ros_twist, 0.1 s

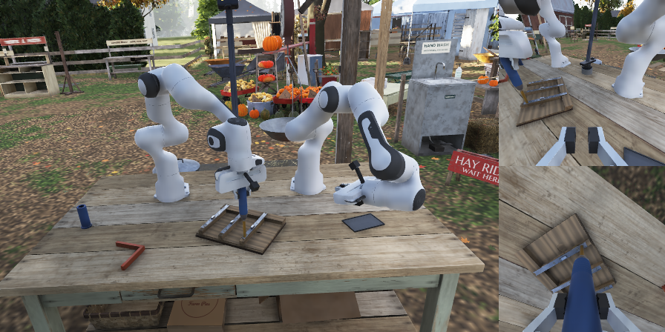R 519 29 225, 2 0 -100, 50 -87 1, 32. L 540 394 240, -75 -63 -19, -64 77 0, 14. Camera 1645 69 798, -93 -1 -38, 1 100 -5

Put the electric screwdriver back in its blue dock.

right_twist: {linear: {x: 0.000, y: 0.000, z: 0.000}, angular: {x: 0.00, y: 0.00, z: 0.00}}
right_gripper: {position: 0.000}
left_twist: {linear: {x: 0.000, y: 0.000, z: 0.000}, angular: {x: 0.00, y: 0.00, z: 0.00}}
left_gripper: {position: 0.014}
